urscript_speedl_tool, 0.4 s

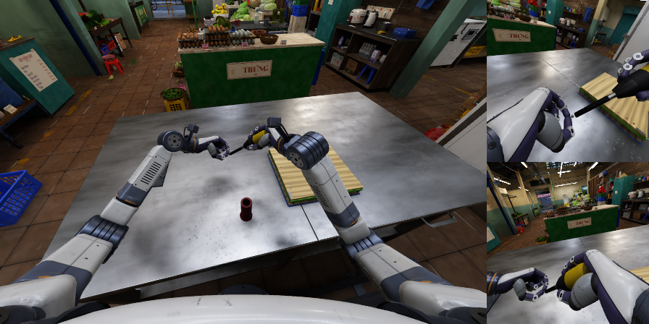R 29 372 427, -69 67 26, 23 -14 96, 27, tips 16 24 124, 24 65 125, 6 67 125, -10 43 56, -22 42 51. L -62 476 460, 71 66 -25, -30 -4 -95, 0, tips 18 -40 106, 19 -53 107, 7 -45 64, -10 -42 58, -22 -41 52. Base. Head 0 48. Camera 598, 0 74 67, 100 0 0

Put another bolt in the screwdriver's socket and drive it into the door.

speedl(in_tool([0.000, 0.000, 0.000, 0.00, 0.00, 0.00]), a=5) # right
rq_move(224) # right
set_thumb([0.000, 0.000, 0.000]) # right
set_index([0.000, 0.000, 0.000]) # right
set_middle([0.000, 0.000, 0.000]) # right
set_ring([0.000, 0.000, 0.000]) # right
set_little([0.000, 0.000, 0.000]) # right
speedl(in_tool([0.010, 0.002, 0.000, 0.00, 0.00, 0.00]), a=5) # left
rq_move(255) # left
set_thumb([0.000, 0.000, 0.000]) # left
set_index([0.000, 0.000, 0.000]) # left
set_middle([0.000, 0.000, 0.000]) # left
set_ring([0.000, 0.000, 0.000]) # left
set_little([0.000, 0.000, 0.000]) # left
set_base([0.000, 0.000, 0.000])
set_head([0.00, 0.00])
